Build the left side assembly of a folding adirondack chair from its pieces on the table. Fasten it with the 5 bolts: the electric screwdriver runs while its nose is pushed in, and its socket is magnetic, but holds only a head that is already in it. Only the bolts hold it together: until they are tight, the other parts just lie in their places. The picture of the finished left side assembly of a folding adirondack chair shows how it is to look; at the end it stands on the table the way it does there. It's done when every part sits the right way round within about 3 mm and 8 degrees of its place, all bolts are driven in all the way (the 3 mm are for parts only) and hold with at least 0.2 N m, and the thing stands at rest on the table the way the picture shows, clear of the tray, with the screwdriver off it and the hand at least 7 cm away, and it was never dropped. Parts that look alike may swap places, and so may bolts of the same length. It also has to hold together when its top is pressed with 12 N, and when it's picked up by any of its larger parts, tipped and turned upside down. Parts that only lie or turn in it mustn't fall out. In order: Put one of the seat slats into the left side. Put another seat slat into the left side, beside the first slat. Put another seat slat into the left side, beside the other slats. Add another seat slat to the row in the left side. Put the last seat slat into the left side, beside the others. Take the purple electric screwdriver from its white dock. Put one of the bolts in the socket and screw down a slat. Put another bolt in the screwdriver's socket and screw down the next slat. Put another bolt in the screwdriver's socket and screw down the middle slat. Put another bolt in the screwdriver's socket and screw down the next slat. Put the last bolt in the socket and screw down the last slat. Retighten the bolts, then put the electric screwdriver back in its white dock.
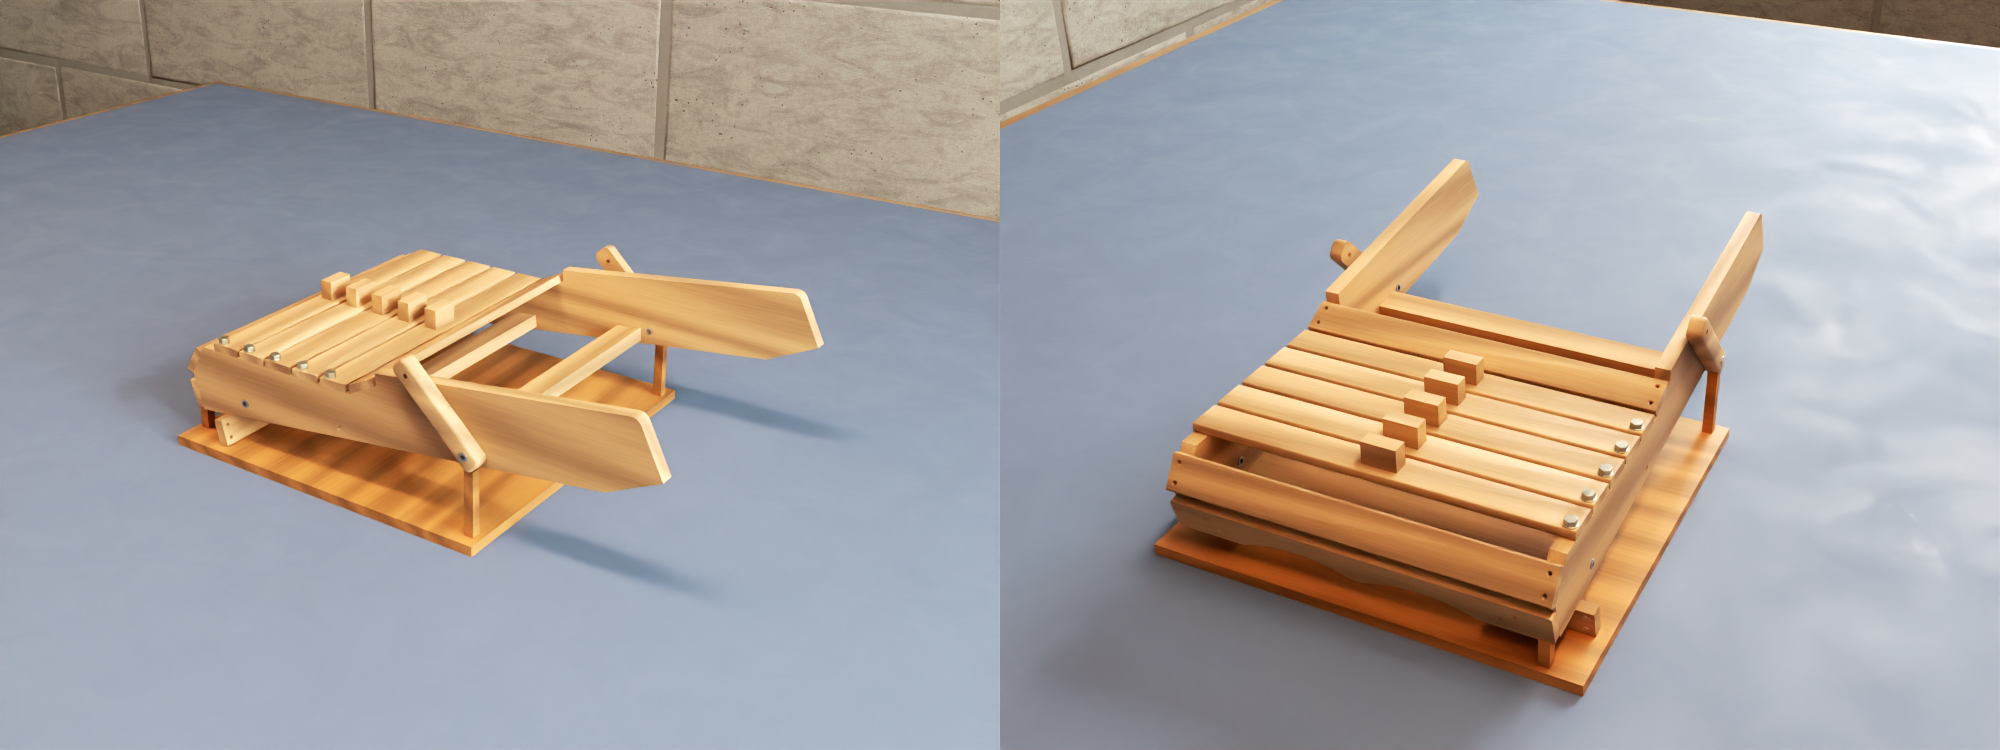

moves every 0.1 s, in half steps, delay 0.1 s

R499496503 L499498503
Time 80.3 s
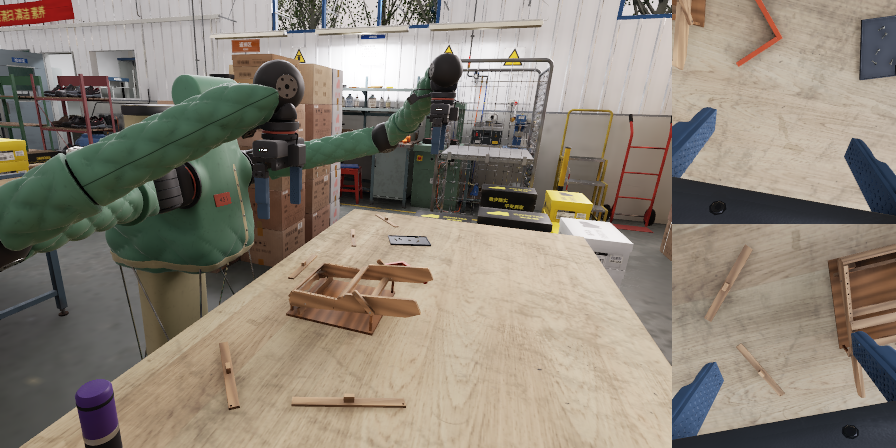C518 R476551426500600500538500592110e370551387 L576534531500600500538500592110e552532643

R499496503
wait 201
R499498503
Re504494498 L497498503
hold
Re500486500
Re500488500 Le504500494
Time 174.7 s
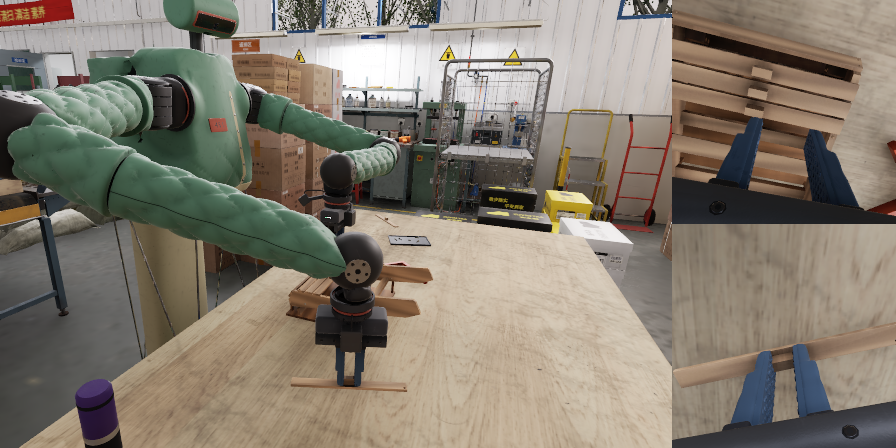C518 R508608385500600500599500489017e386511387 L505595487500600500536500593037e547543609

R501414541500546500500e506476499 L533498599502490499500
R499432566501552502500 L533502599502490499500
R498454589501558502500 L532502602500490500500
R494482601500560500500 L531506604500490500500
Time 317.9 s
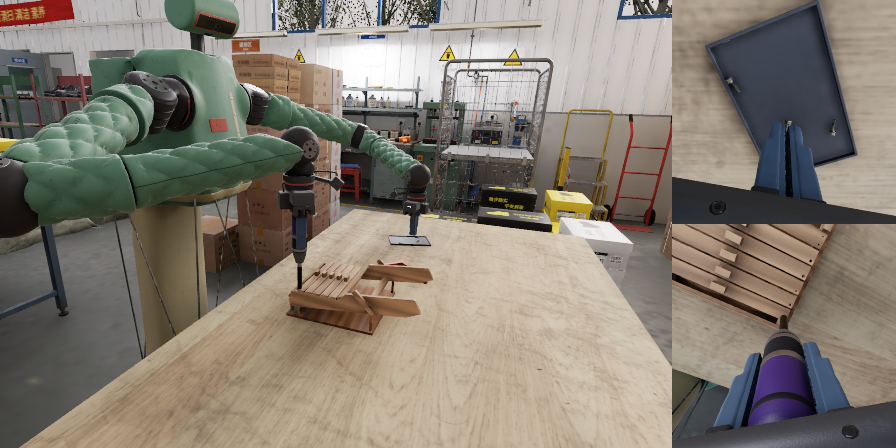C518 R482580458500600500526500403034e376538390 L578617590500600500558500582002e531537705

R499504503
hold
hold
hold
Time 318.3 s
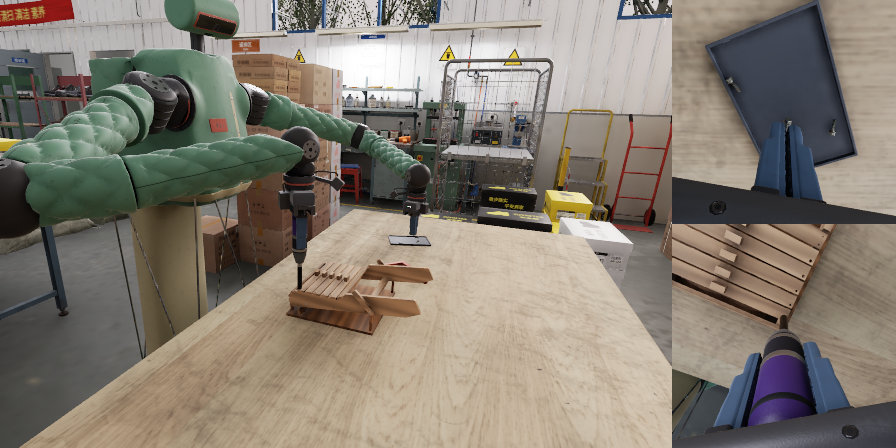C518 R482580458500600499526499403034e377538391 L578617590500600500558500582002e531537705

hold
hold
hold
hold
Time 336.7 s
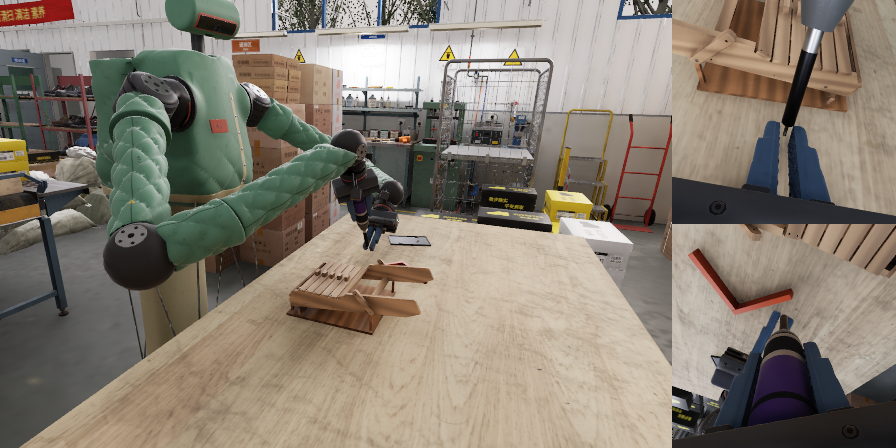C518 R521576504521589541406529486034e415567409 L528604516464562430411500546016e530569680

R497492499
R496482495
R493472490
R491468489
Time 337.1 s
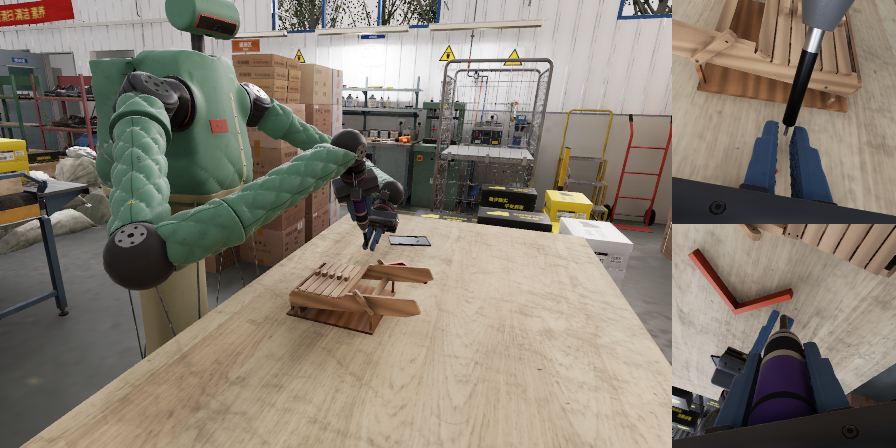C518 R521574503521589541406530486034e415566408 L528604516464561430411500546012e530569680

R491472491
R496480495
R497490499
hold
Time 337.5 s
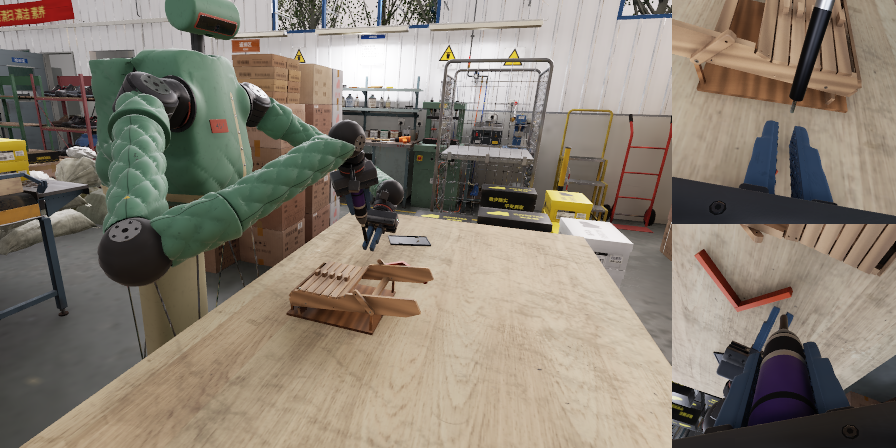C518 R520570502521589541406530486034e414564407 L528604516464561430411500546012e530569680

hold
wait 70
R497494499 L502496504499502498497
R492484492498500501500 L508494514498504496500
R484472483495500502500 L517494528498508490505
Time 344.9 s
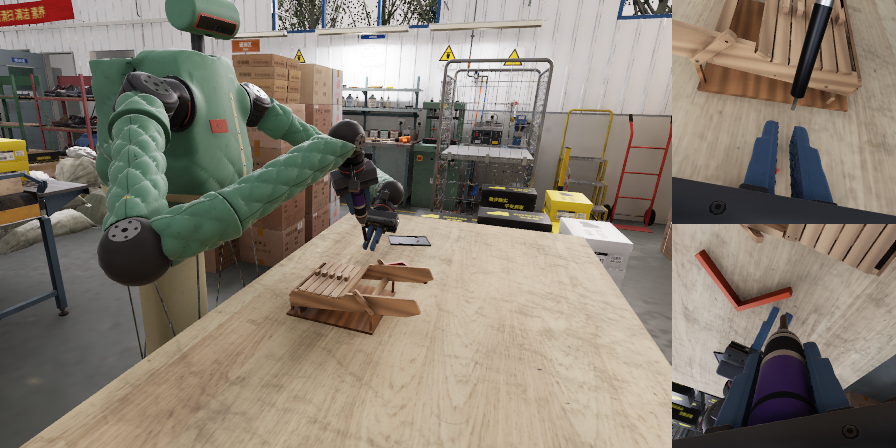C518 R520570501521589541405529486034e414564406 L529603517463562430412501547008e530569681

R470470463491500504500 L528496544496518476500
R459474446489500505500 L538498556494532461500
R450478437485500506500 L543502562493544449500
R449482433483500510500 L545506563494552442500
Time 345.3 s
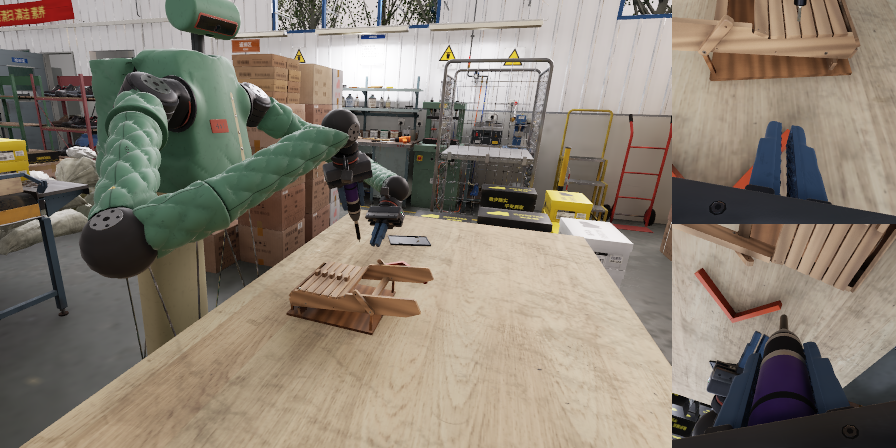C518 R513565493519592535405526484034e410559403 L535604526465566434423519560007e530566686

R451486434479500512500 L545506561493558440500e508466518
R451488434477500512500 L545506561493564440500
R452490436477500512500 L541508558496566441500
R450492437479500512500 L538508556496568443500
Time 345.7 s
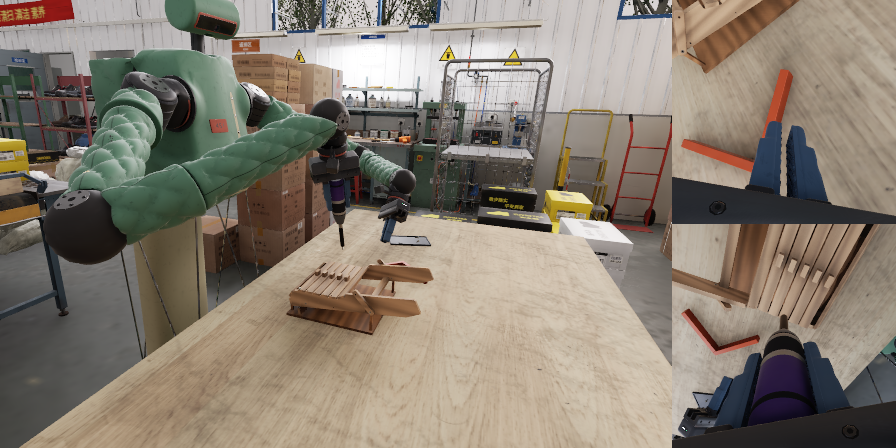C518 R503563479511597521403515481033e402550397 L544605539470577444469548582007e530559692

R451496439479500512500 L537506554497572444500
R451500439481500511500 L539504553498574446500
R454506440483500510500 L537504554500576450500e512470503
R455514443485500506500 L537506554503578453500
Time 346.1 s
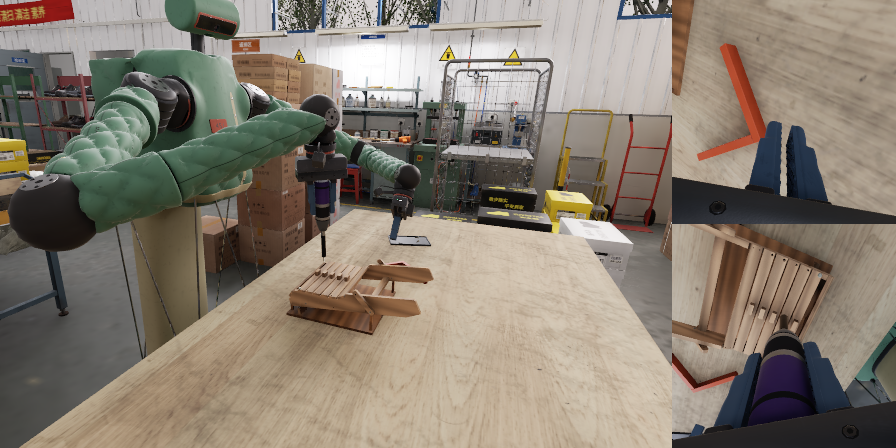C518 R494563466504600507402505479034e393544393 L552607549477587456531550581007e531554695

R465522454489500505500 L539504555504580455500
R475524467493500503500 L536504552506580458500
R486524482 L538506556507584462500
R493518494498500501500 L538508556509582465500e510476498
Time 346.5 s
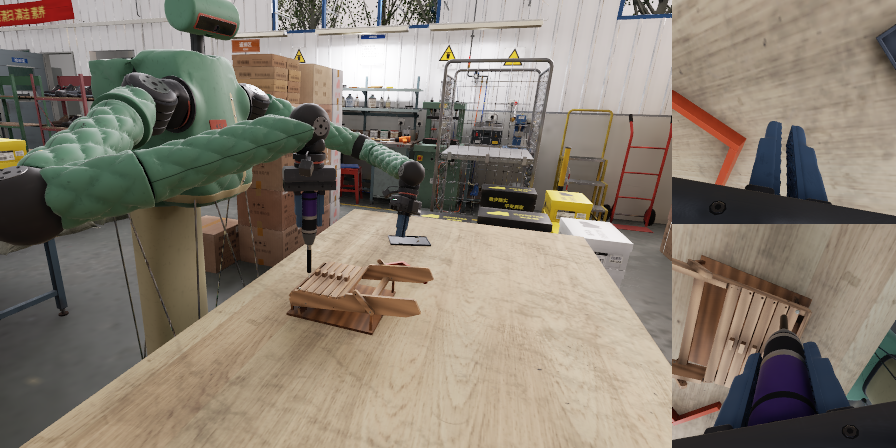C518 R487569457500600500402500479034e383541391 L560609560484594470583530548007e532548698

R496510502 L541510558510584467500
L541510558511586471500
L541510558513584475500
R498494501 L543510562514584476500e506478499
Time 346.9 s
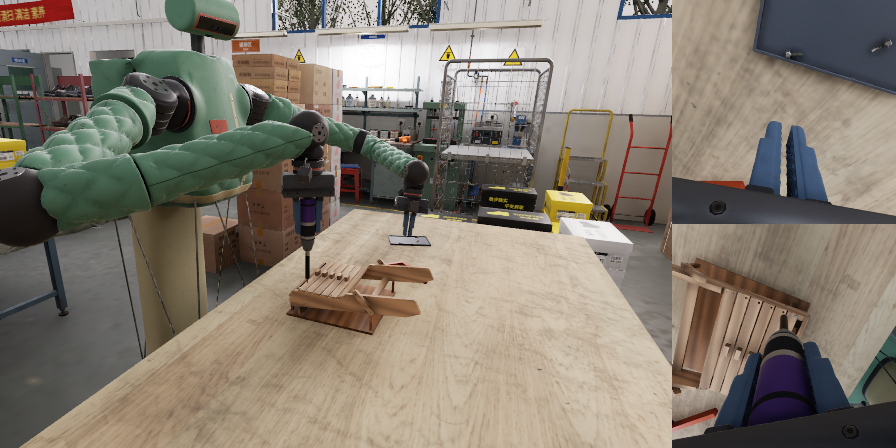C518 R487571456500600500402500479034e382541391 L570612573492599486599506484007e533541700

L543514562514578483500
L541518558514570487500
L536524552511558491500
L529526542509542491500
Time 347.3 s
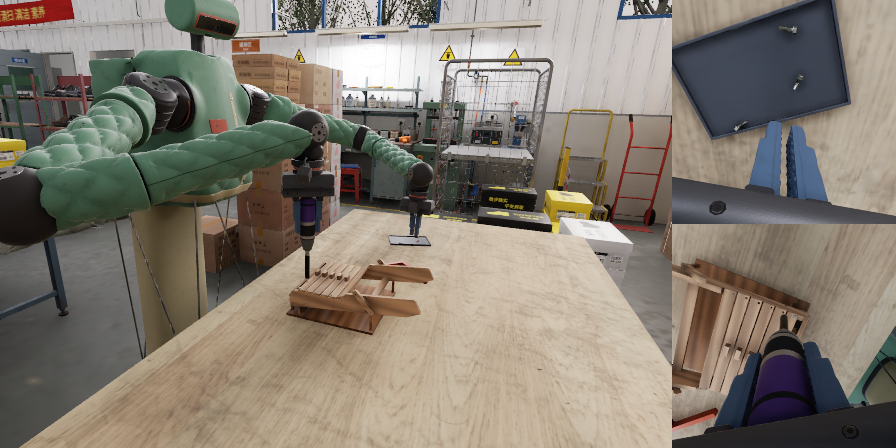C518 R487571456500600500402500479034e381541391 L579616585498600498579500439007e533538702

L516528526505522496500
L505522511502508499500
L499512503502502499500
hold
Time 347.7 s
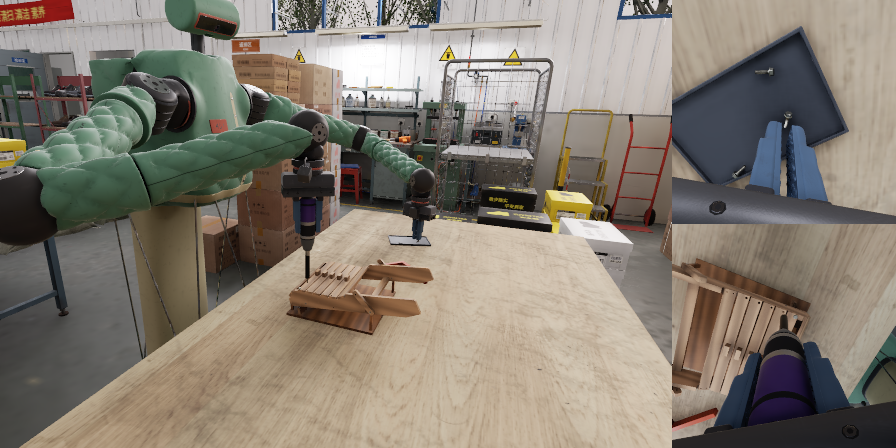C518 R487571456500600500402500479034e381541391 L581621588499600500573501431007e532539702

hold
hold
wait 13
L499498503
L500502500498494501500
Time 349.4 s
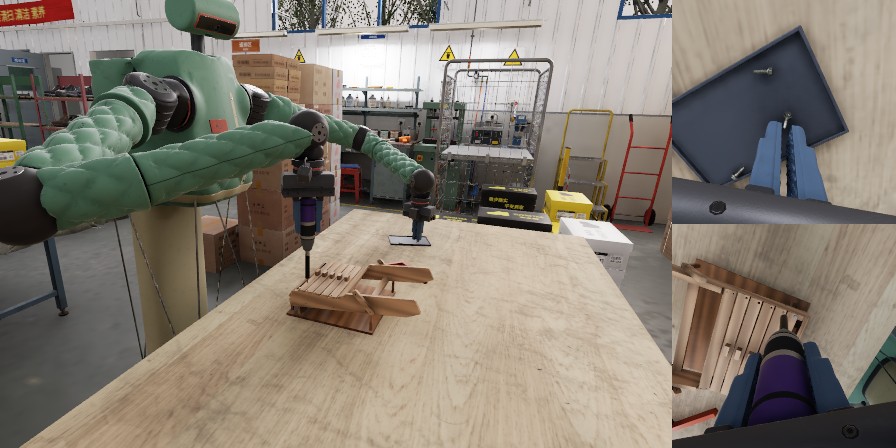C518 R487571456500600500402500479034e381541391 L581621588500600501572501431007e532539702

L500508500498490501500
L500510500500490500500
L498508501499496498500
L498504501
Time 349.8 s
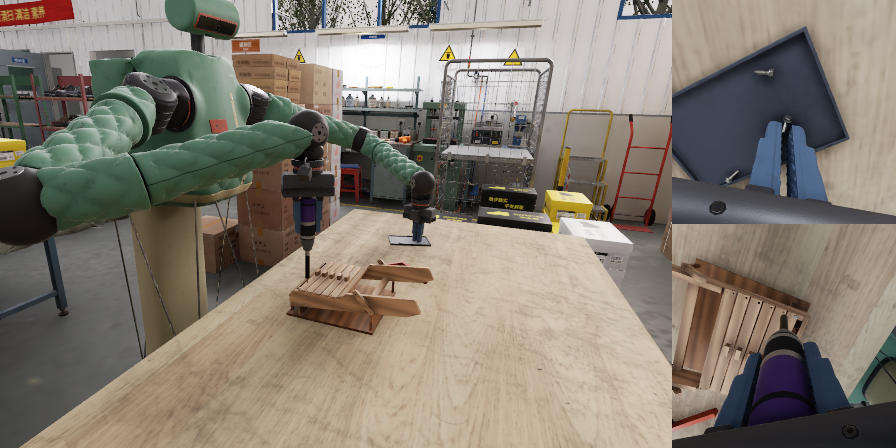C518 R487571456500600500402500479034e381541391 L581623588500600500576500435007e532540702

L496504502
L498502501e507500486
L498504501
hold
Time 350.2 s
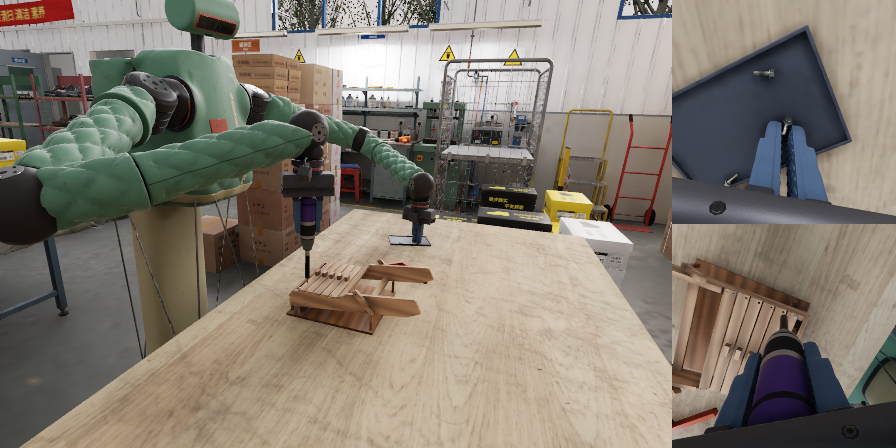C518 R487571456500600500402500479034e381541391 L581624588500600500576500435007e532540702

hold
L498502501500500500493
hold
hold
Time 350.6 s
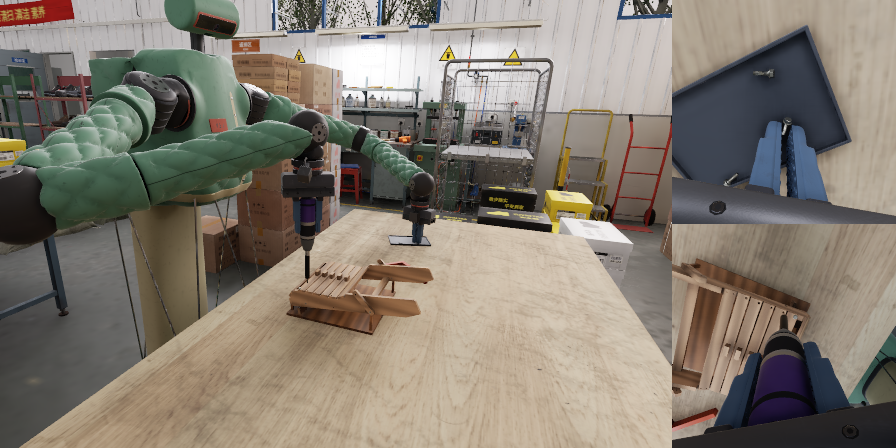C518 R487571456500600500402500479034e381540391 L581624588500600500576500435002e532539701

hold
L498496501
L498484501
L498468501
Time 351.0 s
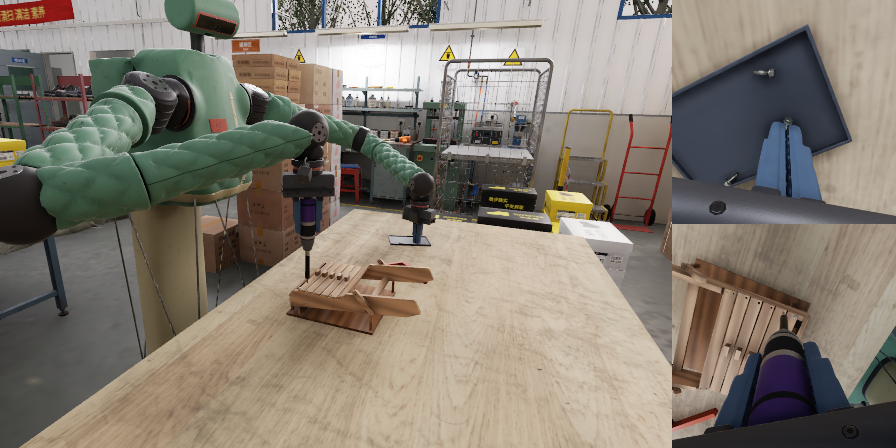C518 R487571456500600500402500479034e381540391 L581623588500600500576500435001e532539701

L499458503
L497462503
hold
L498492501
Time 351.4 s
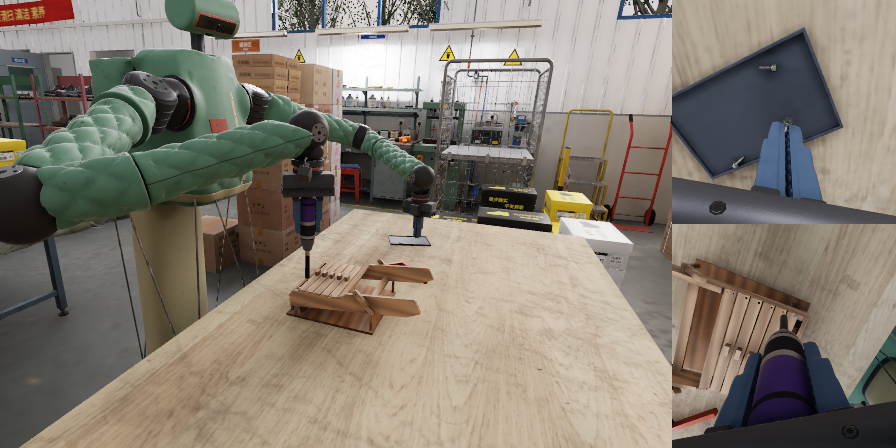C518 R487571456500600500402500479034e381540391 L581617588500600500576500435002e532537703

hold
hold
L498498501
hold
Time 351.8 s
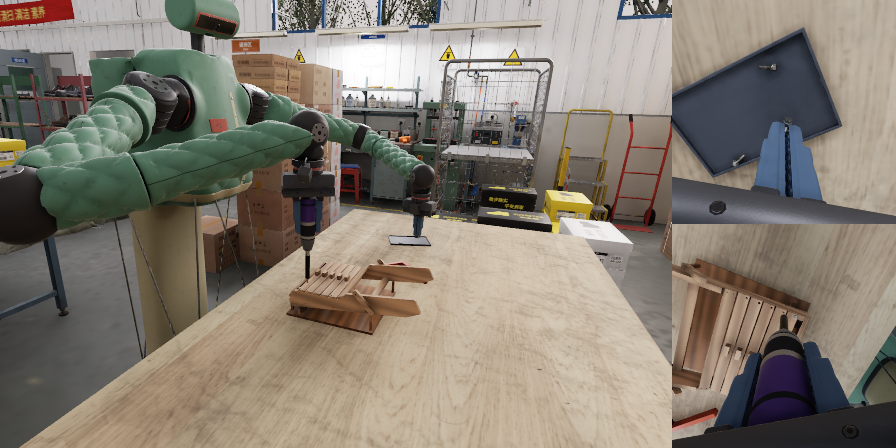C518 R487571456500600500402500479034e381540391 L581617588500600500576500435002e532537703

hold
hold
hold
hold
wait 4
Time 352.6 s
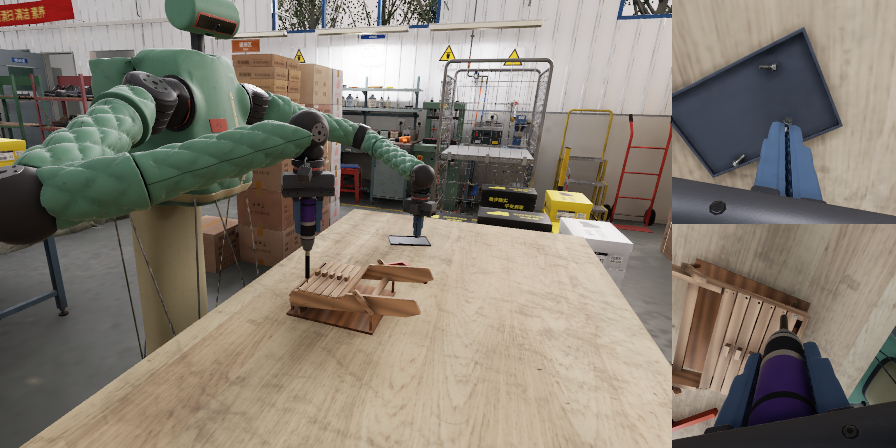C518 R487571456500600500402500479034e381540391 L581617588500600500576500435002e532537703

hold
hold
hold
hold
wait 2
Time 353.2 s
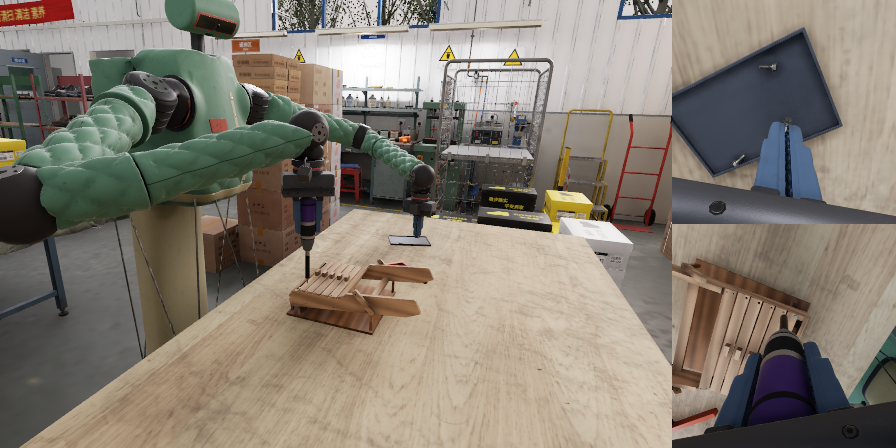C518 R487571456500600500402500479034e381540391 L581617588500600500576500435002e532537703

hold
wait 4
R499498503
R499504503
R499510503
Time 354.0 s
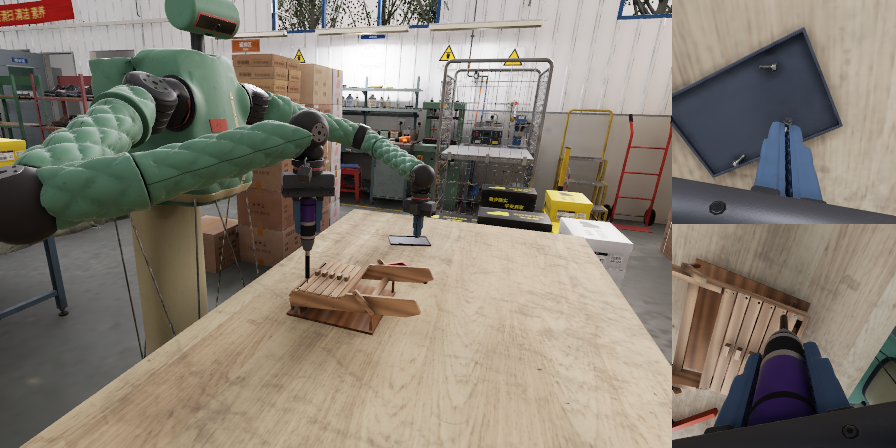C518 R487571456500600500402500479034e381540391 L581617588500600500576500435002e532537703

R499512503
R499512503
R498508501
R498506501
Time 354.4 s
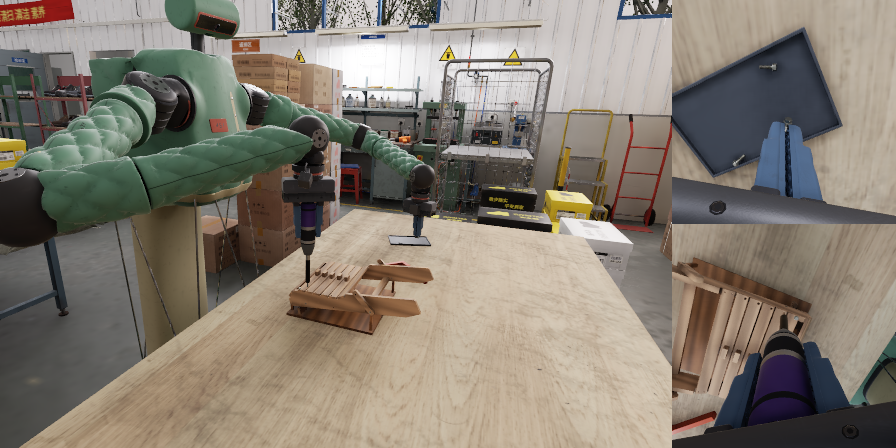C518 R487575457500600500402500479034e381542392 L581617588500600500576500435002e532537703

R498504501
R498502501
R498500501
hold
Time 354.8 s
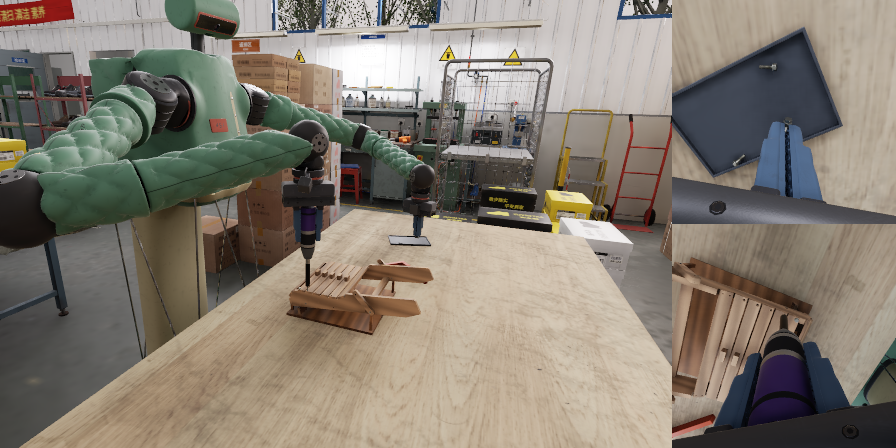C518 R487577456500600500402500479034e381542392 L581617588500600500576500435002e532537703

R498498501
hold
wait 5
R498498501
R498500501
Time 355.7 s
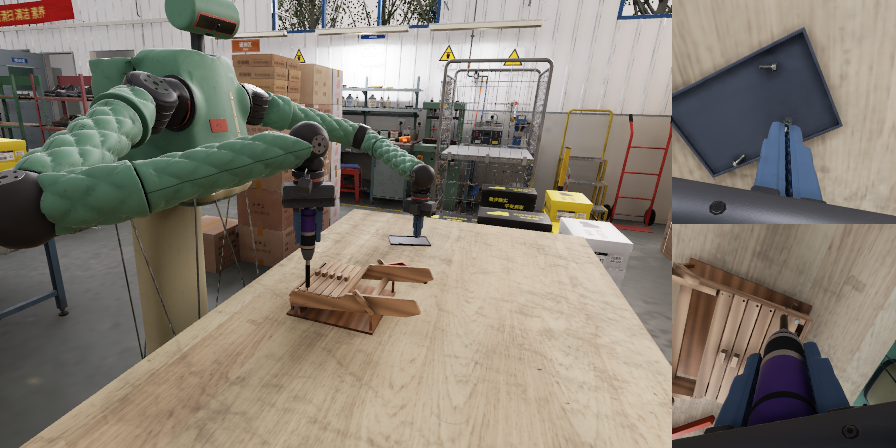C518 R487577456500600500402500479034e380542392 L581617588500600500576500435002e532537703

R498504501
R499504503
R497504503
R496506502
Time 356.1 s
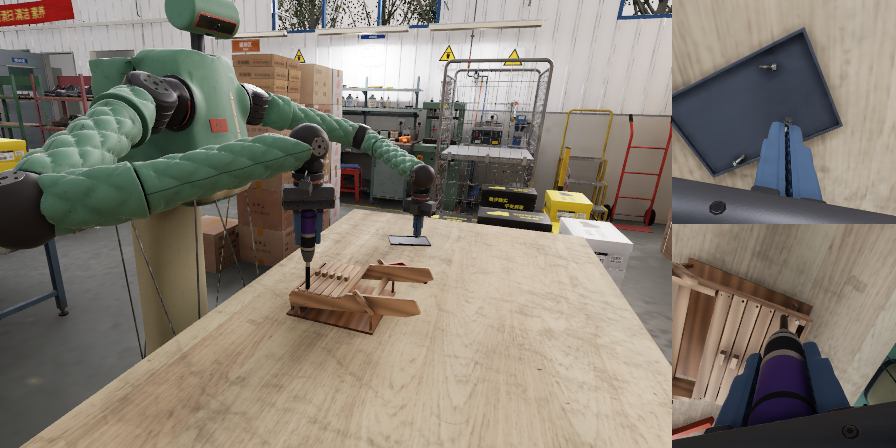C518 R487578456500600500402500479034e380543392 L581617588500600500576500435002e532537703

R498508501
R498508501
hold
hold
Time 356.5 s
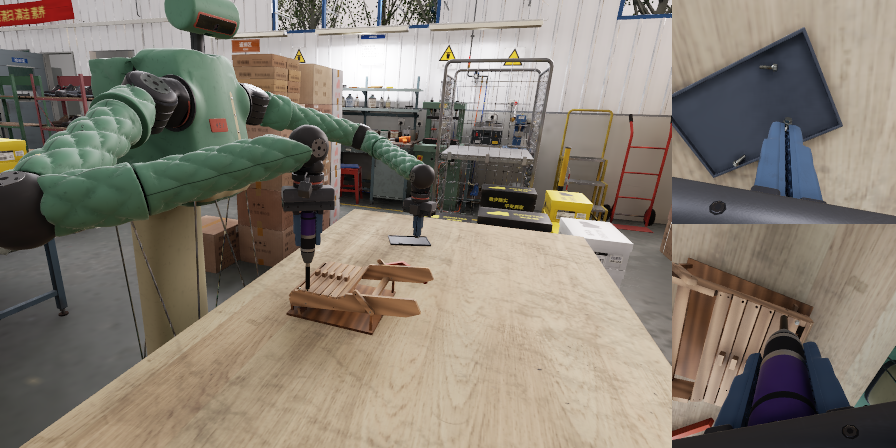C518 R487579456500600499402500479034e380543392 L581617588500600500576500435002e532537703

hold
hold
hold
hold
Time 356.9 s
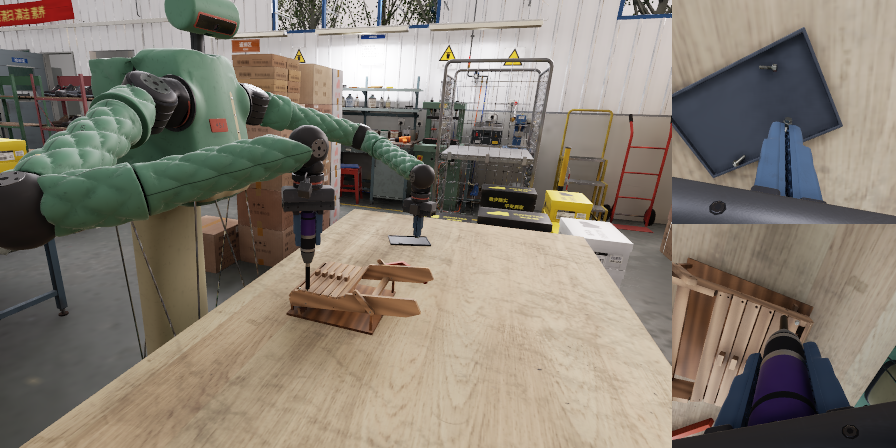C518 R487579456500600499402500479034e380543392 L581617588500600500576500435002e532537703

hold
R498504501
hold
R498506501
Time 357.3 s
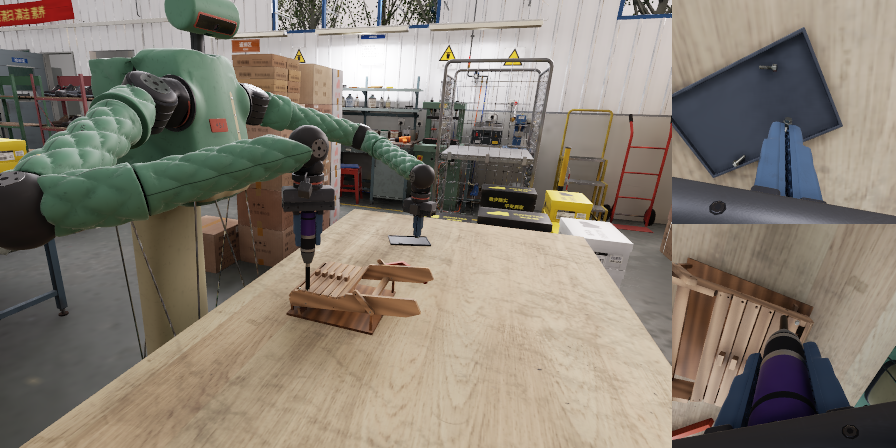C518 R487579456500600500402500479034e380543392 L581617588500600500576500435002e532537703

hold
hold
hold
hold
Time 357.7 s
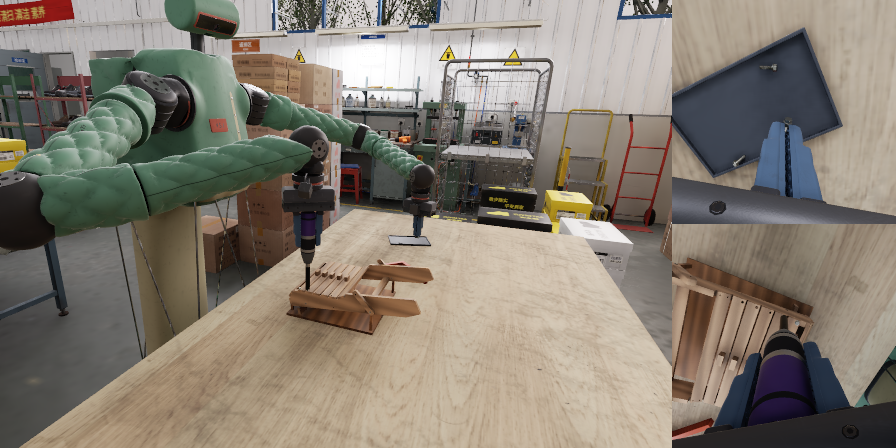C518 R487579456500600500402500479034e380543392 L581617588500600500576500435002e532537703

hold
hold
hold
hold
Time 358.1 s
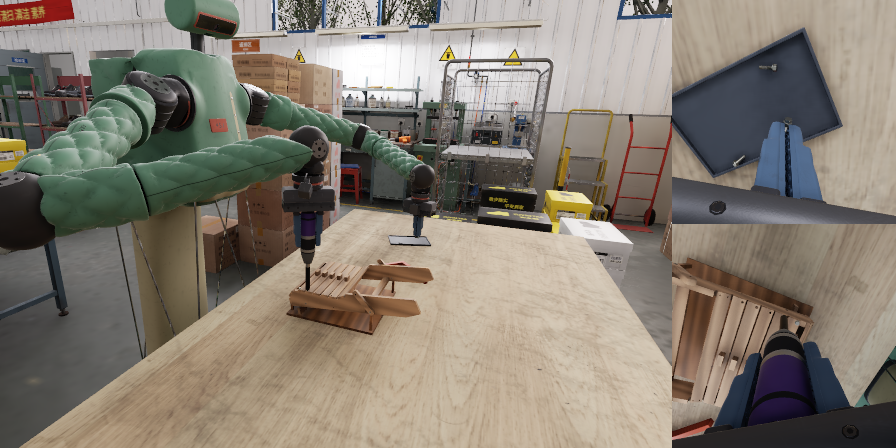C518 R487579456500600500402500479034e380543392 L581617588500600500576500435002e532537703

hold
hold
hold
hold
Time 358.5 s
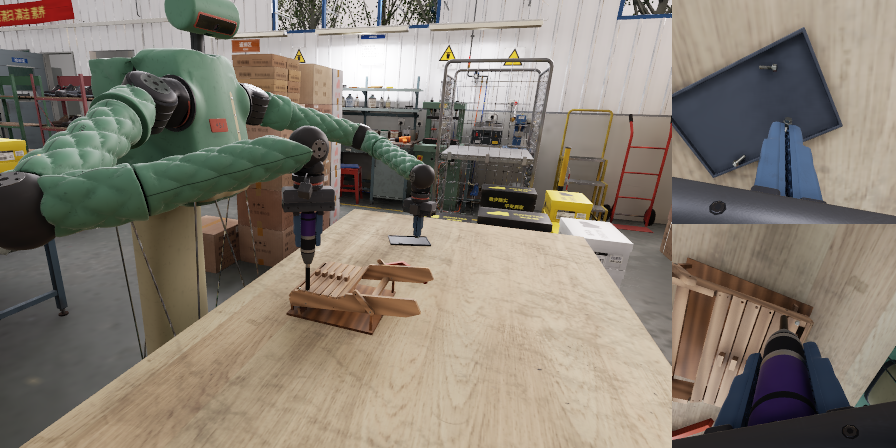C518 R487579456500600500402500479034e380543392 L581617588500600500576500435002e532537703

R498506501
hold
hold
hold
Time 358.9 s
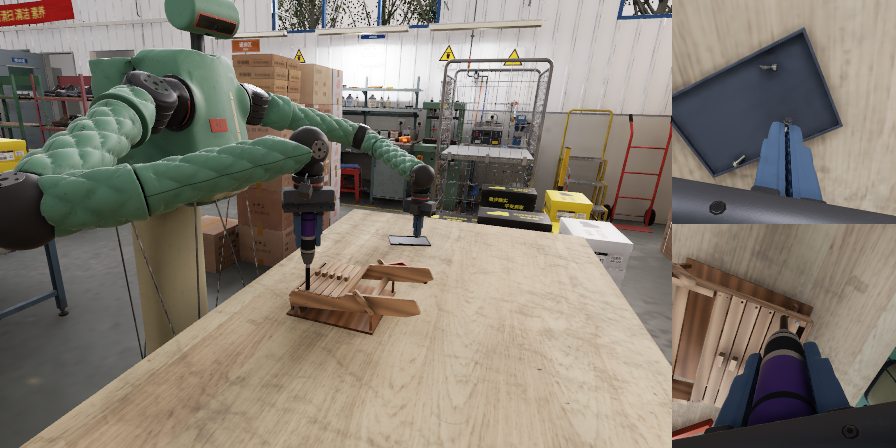C518 R487580456500600500402500479034e380543392 L581617588500600500576500435002e532537703

hold
hold
hold
hold
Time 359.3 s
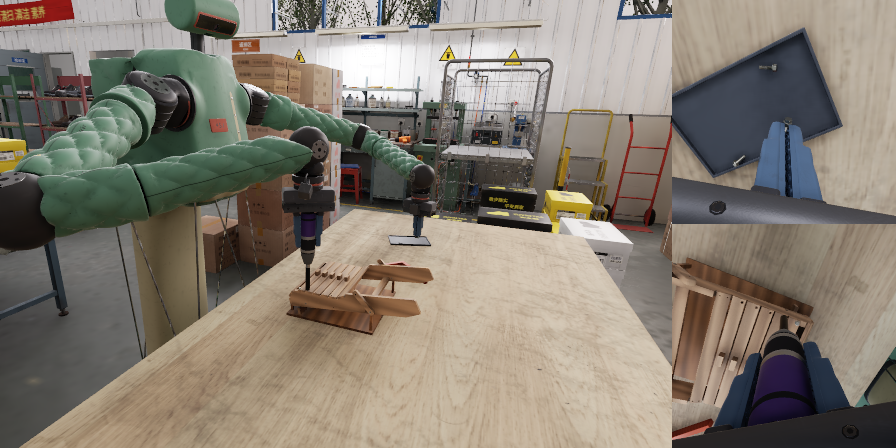C518 R487580456500600500402500479034e380543392 L581617588500600500576500435002e532537703

hold
hold
hold
hold
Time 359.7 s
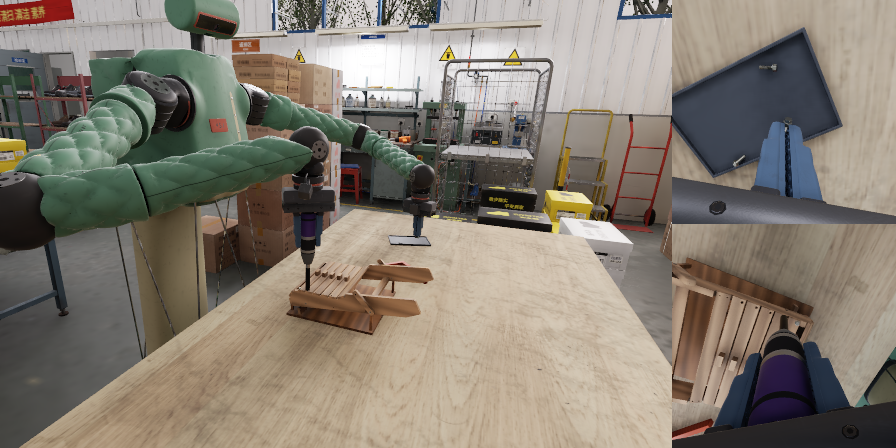C518 R487580456500600500402500479034e380543392 L581617588500600500576500435002e532537703

R496506502
hold
hold
R498504501
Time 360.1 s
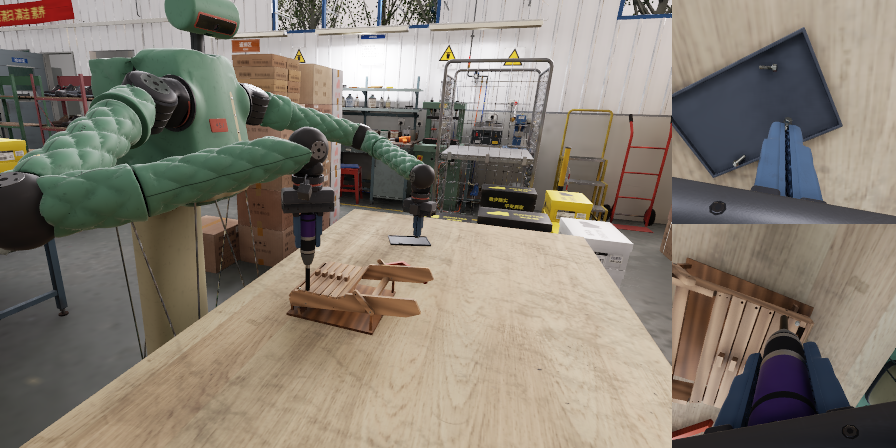C518 R487580456500600500402500479034e380543392 L581617588500600500576500435002e532537703

hold
hold
hold
hold
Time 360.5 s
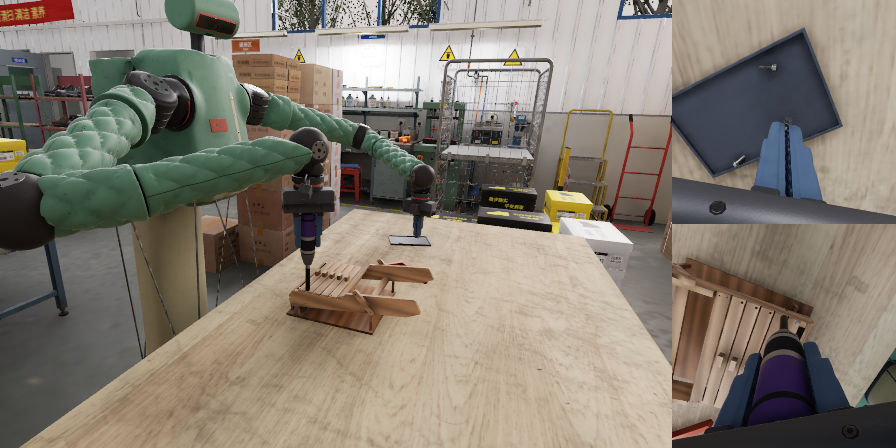C518 R487580456500600500402500479034e380543392 L581617588500600500576500435002e532537703

hold
hold
hold
hold
